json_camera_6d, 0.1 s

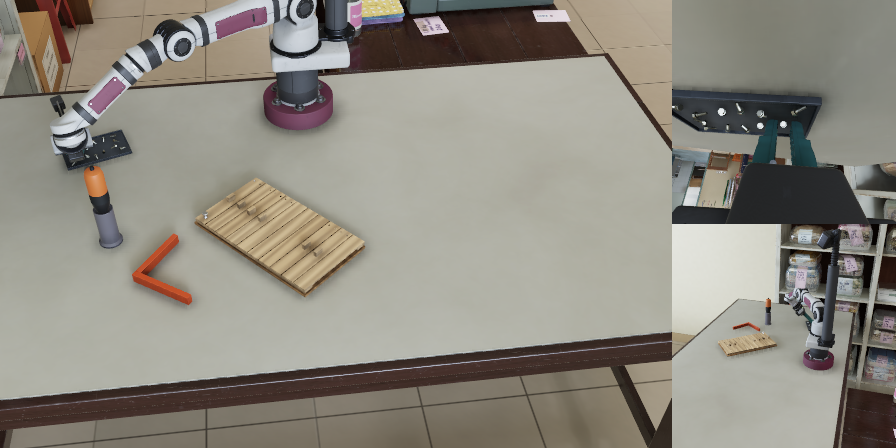R -598 -168 1839, -25 8 96, -93 25 -26, 13. Camera 1130, -1 -74 -67
{"arm": {"position": [-0.598, -0.168, 1.839], "rotation": [0.261, 0.965, -0.011, -0.932, 0.249, -0.265], "gripper": 0.013}}

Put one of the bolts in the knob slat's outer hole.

{"arm": {"position": [-0.598, -0.167, 1.840], "rotation": [0.262, 0.965, -0.011, -0.931, 0.250, -0.266], "gripper": 0.000}}
